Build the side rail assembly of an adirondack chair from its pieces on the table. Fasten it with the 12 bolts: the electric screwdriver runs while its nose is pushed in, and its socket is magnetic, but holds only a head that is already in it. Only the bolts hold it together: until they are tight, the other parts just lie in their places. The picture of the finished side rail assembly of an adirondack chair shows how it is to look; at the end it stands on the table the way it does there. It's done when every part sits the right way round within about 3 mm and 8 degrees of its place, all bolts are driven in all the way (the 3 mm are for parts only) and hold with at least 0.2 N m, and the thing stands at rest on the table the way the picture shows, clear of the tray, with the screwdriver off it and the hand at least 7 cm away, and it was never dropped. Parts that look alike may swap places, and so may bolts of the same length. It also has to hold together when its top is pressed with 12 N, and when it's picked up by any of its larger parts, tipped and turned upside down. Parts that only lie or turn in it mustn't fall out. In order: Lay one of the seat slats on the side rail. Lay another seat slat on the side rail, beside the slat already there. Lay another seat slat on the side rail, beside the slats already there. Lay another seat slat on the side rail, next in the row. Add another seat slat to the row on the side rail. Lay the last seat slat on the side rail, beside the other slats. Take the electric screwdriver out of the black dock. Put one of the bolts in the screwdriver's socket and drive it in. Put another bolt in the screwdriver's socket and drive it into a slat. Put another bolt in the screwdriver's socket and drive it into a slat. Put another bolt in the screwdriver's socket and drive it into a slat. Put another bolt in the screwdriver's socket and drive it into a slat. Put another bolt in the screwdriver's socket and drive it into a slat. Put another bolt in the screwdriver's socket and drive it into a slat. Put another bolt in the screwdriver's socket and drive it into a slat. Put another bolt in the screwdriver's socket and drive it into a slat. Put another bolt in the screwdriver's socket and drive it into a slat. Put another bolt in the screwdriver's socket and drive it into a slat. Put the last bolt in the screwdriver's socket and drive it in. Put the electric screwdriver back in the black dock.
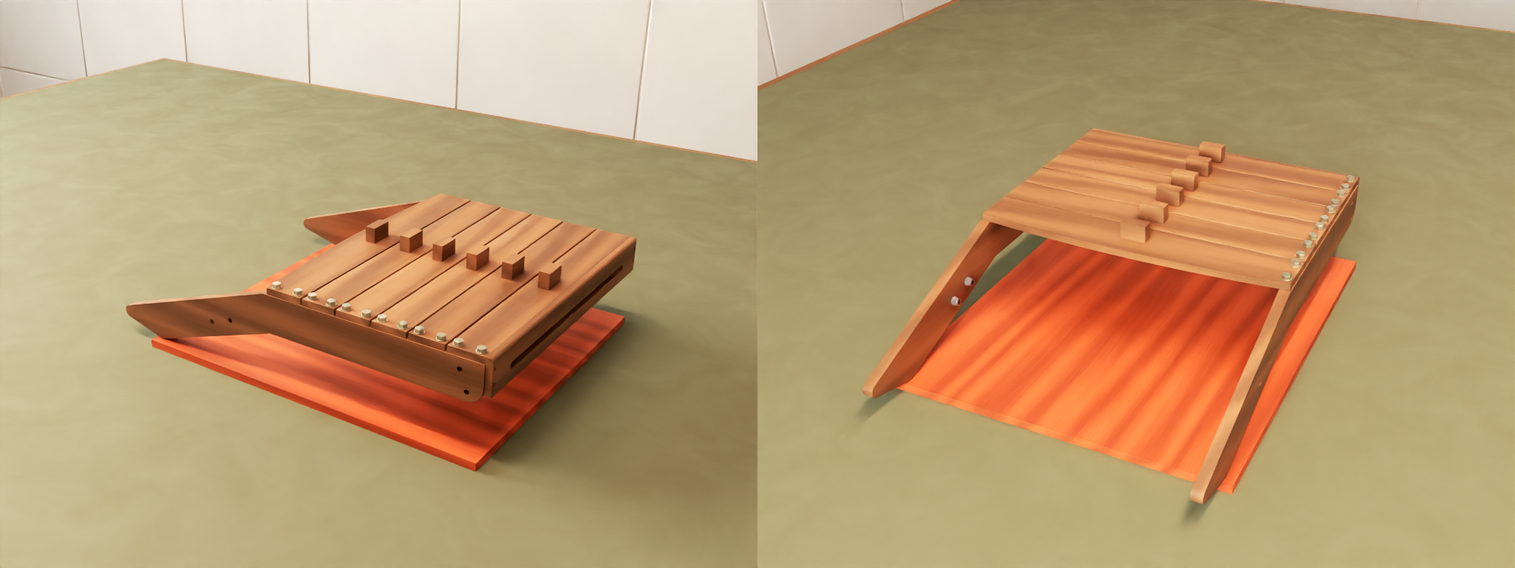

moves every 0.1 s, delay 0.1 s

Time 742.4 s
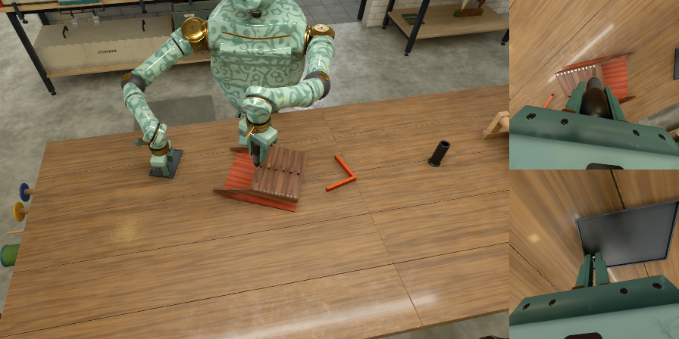C550 R413766465502600501507499600006e381709529 L501707435500600500424500565034e548676483

R496500507
R496504506
R498504504
hold
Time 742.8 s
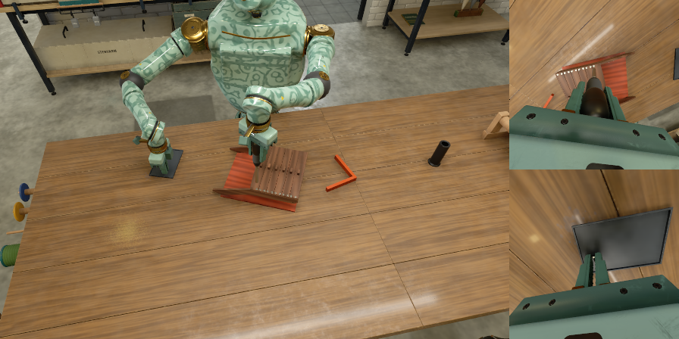C550 R411767468502600501507499600006e379709532 L501707435500600500424500565034e548675483

R500501501500500500504
hold
R500499501
R501494501
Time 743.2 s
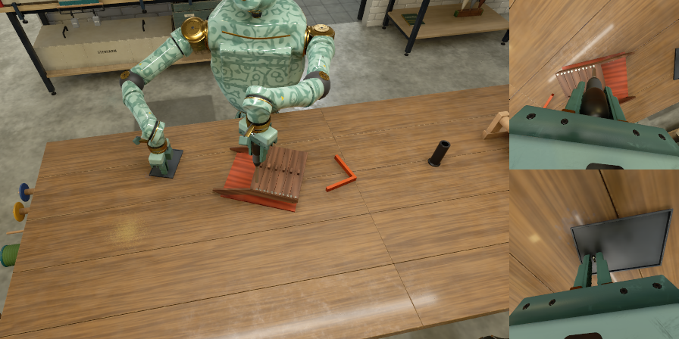C550 R411767468502600501507499600010e379709532 L501707435500600500424500565034e548676483

R502489501
R504487501
R505486500
R506485500
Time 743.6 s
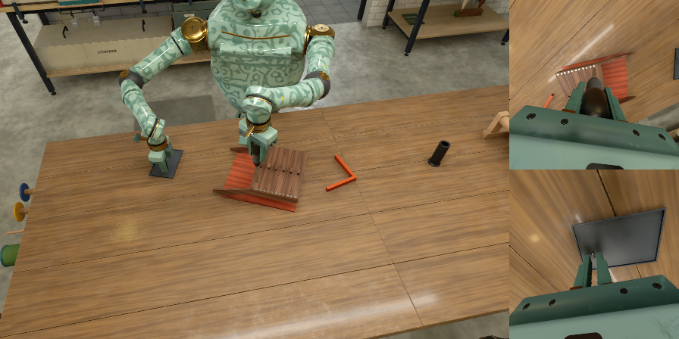C550 R412763468502600501508499600010e378707532 L501707435500600500424500565034e548675483

R505489501
R502495500
hold
hold
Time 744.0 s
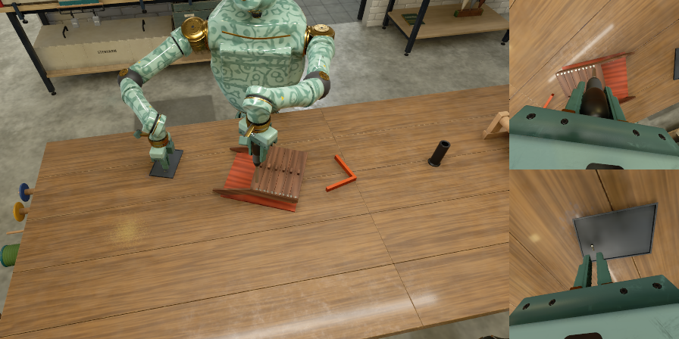C550 R414759468502600501507499600010e378706531 L501707435500600500424500565034e548675483

R501499501
hold
R500499501
hold
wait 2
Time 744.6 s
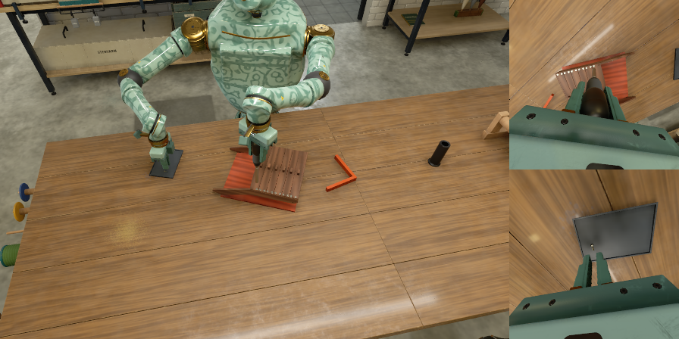C550 R414759468502600501507499600010e379706531 L501707435500600500424500565034e548675483

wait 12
R500502500
R500510500
R500515500500499501500
R500514500
R501511501
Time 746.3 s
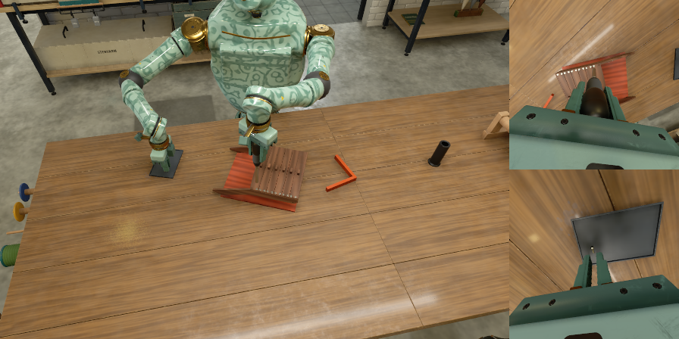C550 R414762468502600501507498600010e379707531 L501707435500600500424500565034e548675483

R501509501
R500506500
R500503500
hold
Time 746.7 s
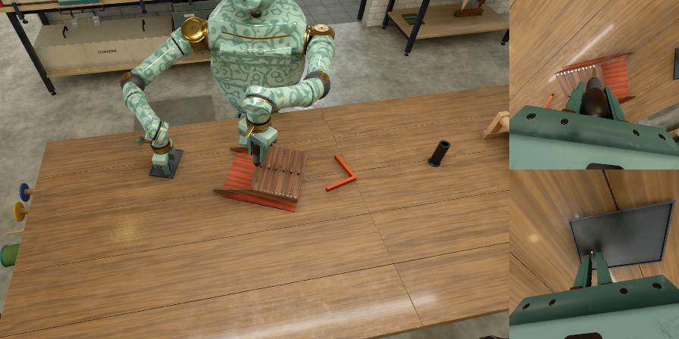C550 R414767468501600501507499600010e380709531 L501707435500600500424500565034e548675483

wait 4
R501499501
R501499501500499499500
hold
hold
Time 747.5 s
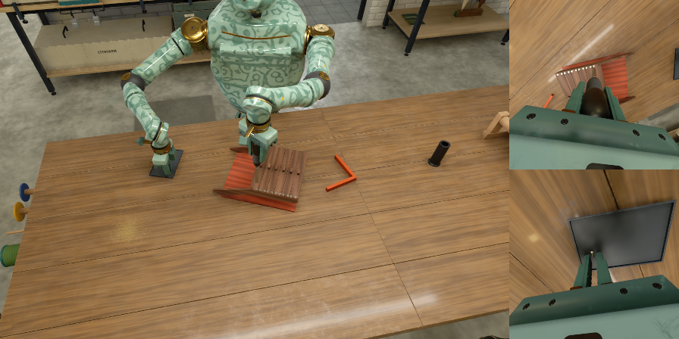C550 R414768468501600501506499600010e380710531 L501707435500600500424500565034e548675483

hold
R500499501500500500497
hold
R500499501499500500497
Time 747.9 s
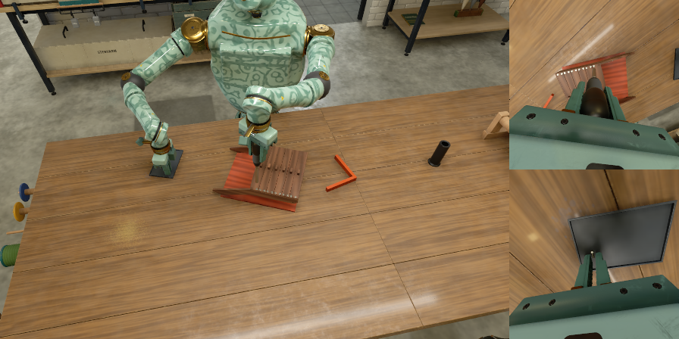C550 R414767468502600501506498600004e380710531 L501707435500600500424500565034e548675483

hold
hold
hold
hold
R500500500500500500508
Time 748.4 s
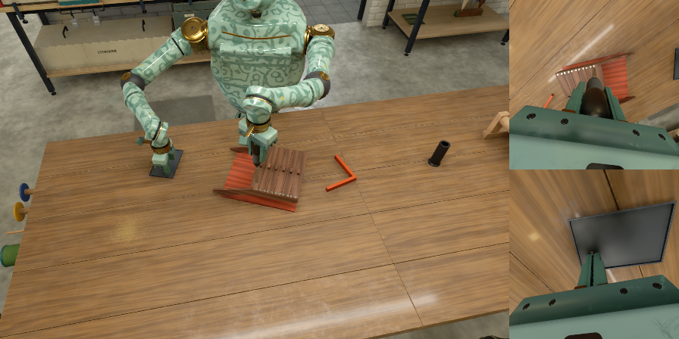C550 R414767468502600501506499600001e380710531 L501707435500600500424500565034e548675483

hold
hold
hold
R500499501500500500508
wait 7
R500495500
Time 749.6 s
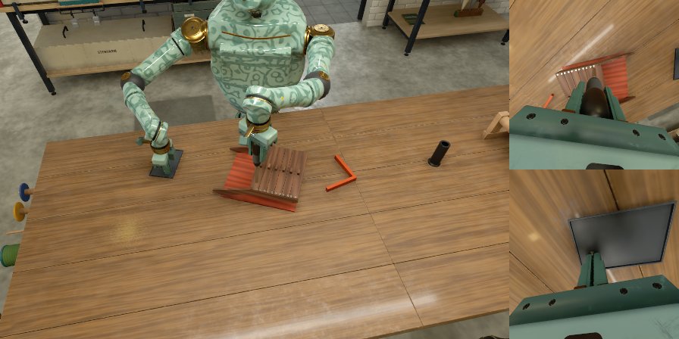C550 R414767468502600501506499600002e380710531 L501707435500600500424500565034e548675483

R500486500500498500500
R501480501500489497500
R504480502500476493500
R506483503499466490500
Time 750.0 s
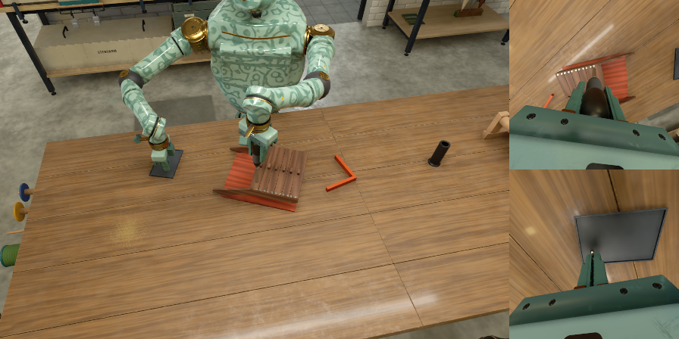C550 R414761468505600501493499600002e379707531 L501707435500600500424500565034e548675483

R507487504497461488500
R507489504494459487500
R507488504492459487500
R507488505491460487500
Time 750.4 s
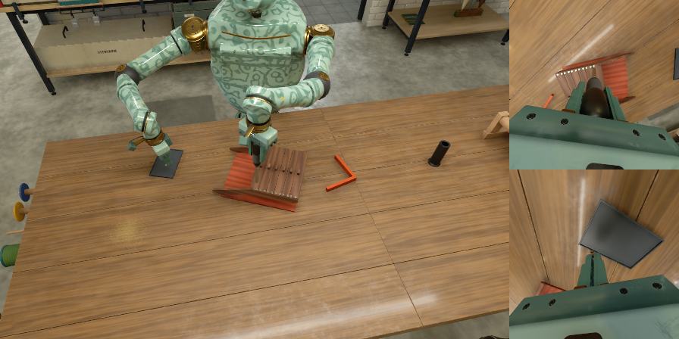C550 R417757469519598503445508583002e376703533 L501707435500600500424500565034e548675483

R508489505489461487500
R508490506487461486500 L498498504500499500500
R509490506486462486500 L494498509500497500500
R510491507484464485500 L488498516500494500500
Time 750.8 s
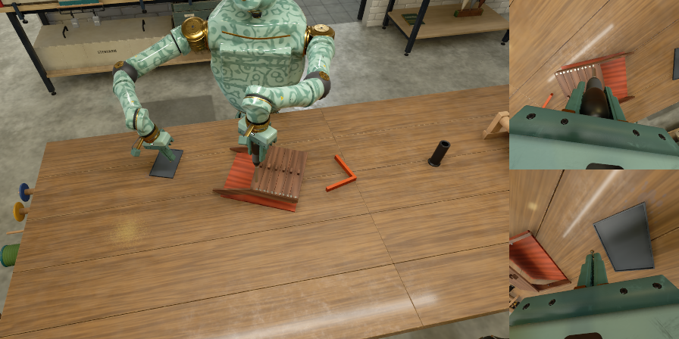C550 R421752471538592504410536526002e373702537 L500707436500600500423500564034e548675483

R510492508482466484500 L481498524500491500500
R512493509481467482500 L476498530500489500500
R515494510480470480500 L473498535500487500500
R516496512478473479500 L472498536501486500500
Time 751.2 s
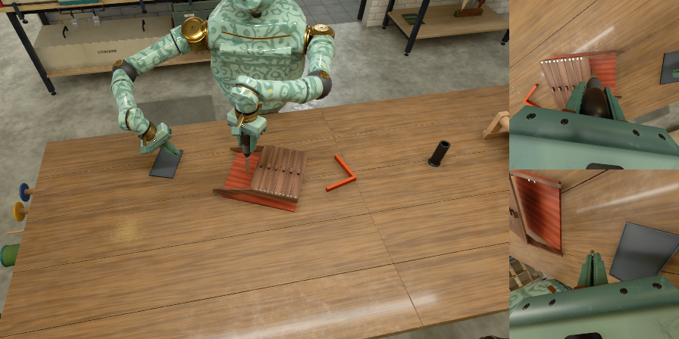C550 R426748474558581505424557468002e372702540 L491707447500600499414500552034e549675483

R516496513477475479500 L472498537501486500500
R517495513476477478500 L471498537500487500500
R517495514475479477500 L471498535500487500500
R517497514473482477500 L471498535501486500500
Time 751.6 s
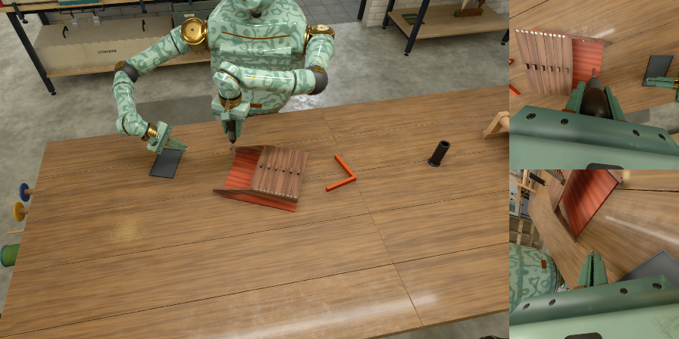C550 R434746479580560505464555425002e371707546 L478707463500600500405500533034e545671484

R516499513473485476500 L472497535500486500500
R516501512472487476500 L473498536500486500500
R517504512471490476500 L473499535500486501500
R520505510474493478500 L473499534500487501500
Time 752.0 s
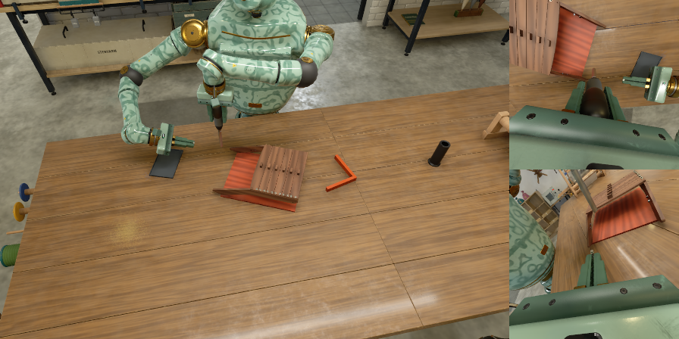C550 R442746484595530505498524403002e373715550 L465707479501600500401501511034e537666487

R526505508481496484500 L474499532500488500500
R528505506488498490500 L479501526500490500500
R525503504 L488506517500494500500
R519501502 L496508508500497500500
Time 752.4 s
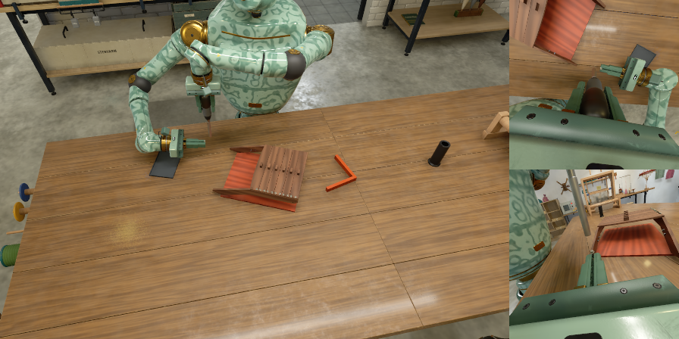C550 R452748487599510506506498400002e379725552 L455708491501600500400501494034e527662492

R510500501 L499504503
hold
hold
hold
hold
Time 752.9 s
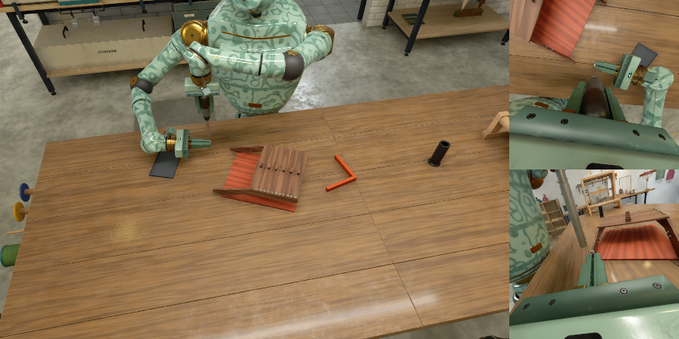C550 R456748487599511506506498400002e380727551 L454710492501600500400501492034e526663492

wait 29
L501501497
L501504493
L501505494
L501505498
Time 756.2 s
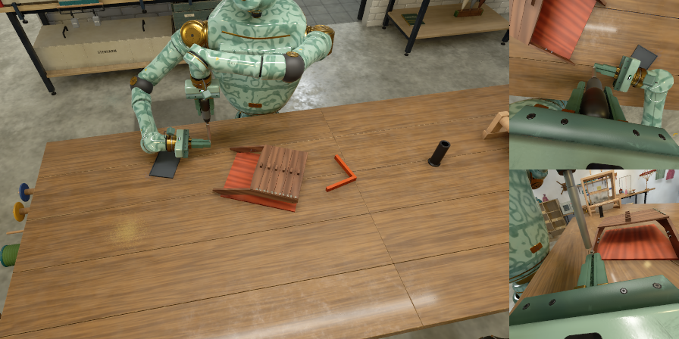C550 R456748487599511506506498400002e380727551 L454711490501600500400501493034e526664492

L500505500
L500505500
L501506500e501509498
L501507500
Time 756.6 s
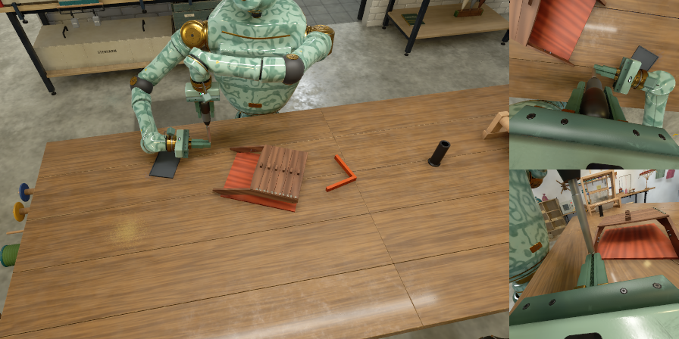C550 R456749487599511506506498400003e380727551 L454713490501600500400501492034e526666492

R500497500500500499508 L500507500500500500500
L500507501
L500505501
hold
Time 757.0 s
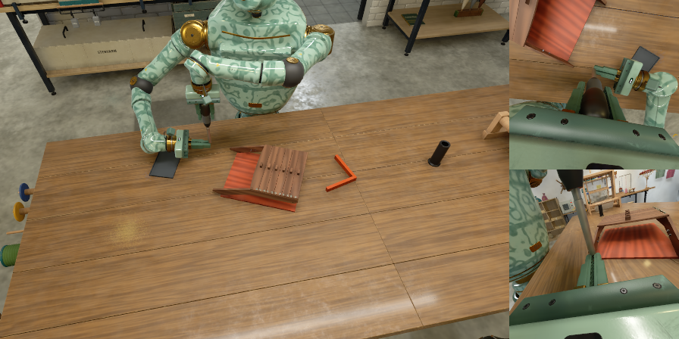C550 R456749487599511505506498400003e380727551 L454715489500600500400500492034e526669491

L500498501
L500495501
L501496501
hold
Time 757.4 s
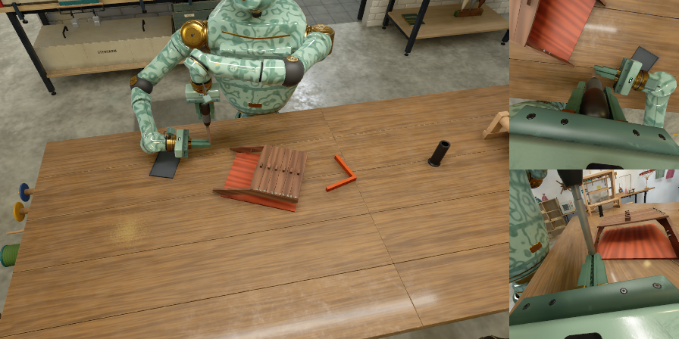C550 R456749487599511505506498400002e380727551 L454714489500600500400500492034e526668491

hold
L500500501
hold
hold
hold
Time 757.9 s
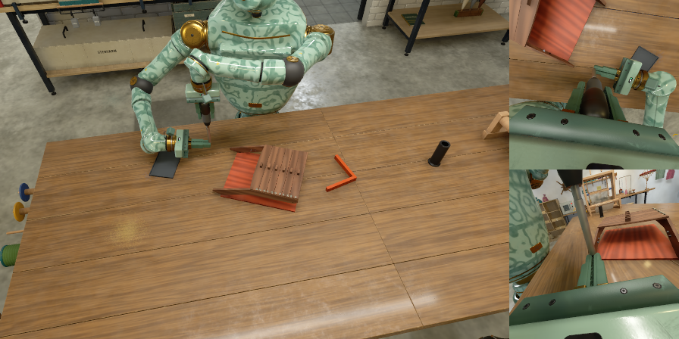C550 R456748487599511506506498400002e380727551 L454714489500600500400500493034e526668491

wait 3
R501499501499500500514
R501499501499500500512
R500500501500500500500
hold
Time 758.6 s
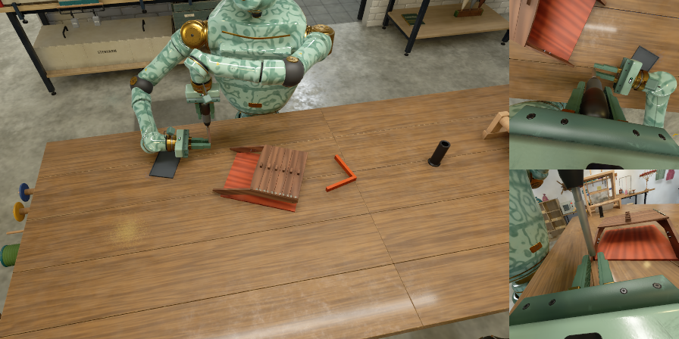C550 R456748487599511506506498400014e380727551 L454714490500600500400500493034e526668491

R496500500 L503495501
R488499499 L508488500500501500500
R484494496500501502500 L514484494500505500500
R489487491501503505500 L519487482500511500500
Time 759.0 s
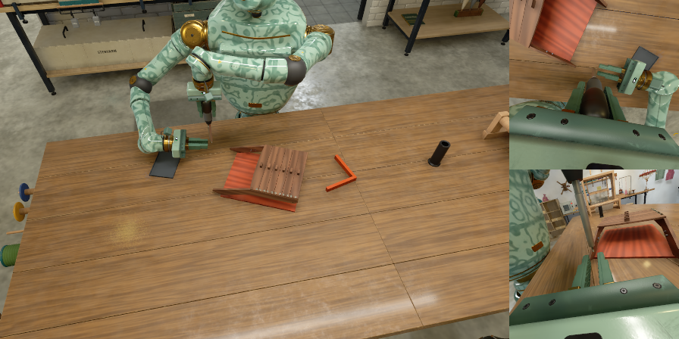C550 R452748487599511505506498400014e379726552 L456711489500600500400500494034e528666491

R500481485503504509500 L523491472500516500500
R513477479504507512500 L525492466501519500500
R524477476503509514503 L526493464500520500500
R530480476503510514500 L527495464500520500500
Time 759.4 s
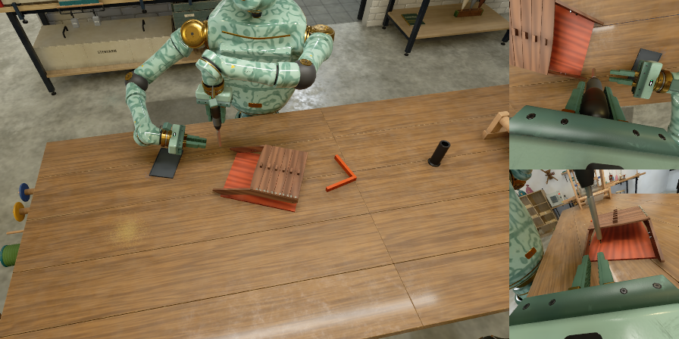C550 R454740479597526498497503400014e377721549 L467707476500600501402500520034e536668487

R535487475503511514497 L528496465500519500500
R537494474503512513500 L528497466500519500500
R539499475502513512497 L528498466499520500500
R539503477501513512500 L528500466499520500500
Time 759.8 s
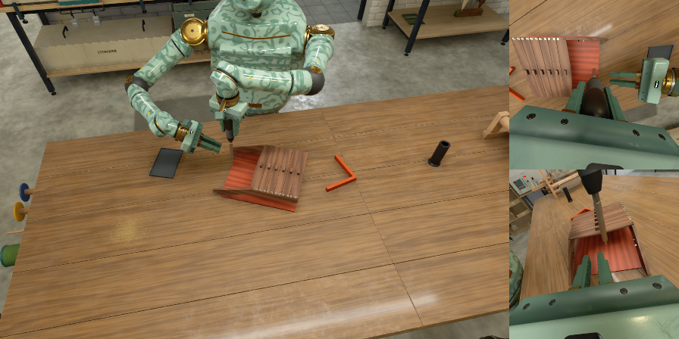C550 R470736467588545484480505402010e380718538 L480706460500600501412500548034e543672485

R538504477501513511497 L527500467500519500500
R538505477501513511500e528500468 L528500466500519500500e507503498
R538506477500514510497 L527501468499519500500
R537506479500514509500 L524502471499517500500
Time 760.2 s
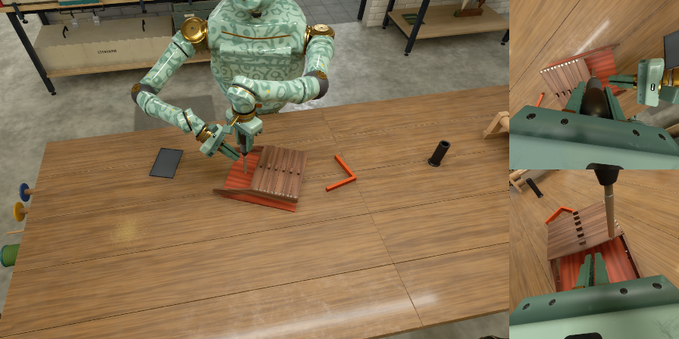C550 R486738457575559470461503408000e390717524 L493707444500600501431499572034e546675484

R534506483499511507500 L517505478499513500500
R528509488499508505500 L508510489499507500500
R521512493499505503500 L502511498
R516514497 L500505501
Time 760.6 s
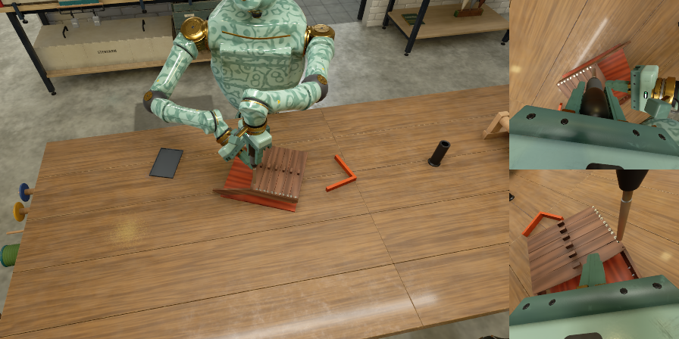C550 R500741449564565459448498415000e403717514 L499711436500600501443500582034e546678483

R511512499
R506505500
hold
hold
